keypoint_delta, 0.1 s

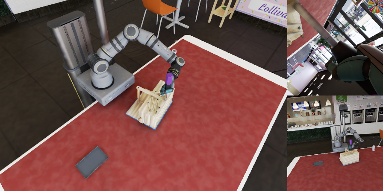R 91 686 562, -88 10 -46, 47 7 -88, 0, tips 31 55 85, 16 29 61, 5 28 60. Base. Camera 946, 1 79 61, 100 -1 0

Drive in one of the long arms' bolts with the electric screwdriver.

R500499500501499500501499500t497508495i502508482m500510487 B500500500
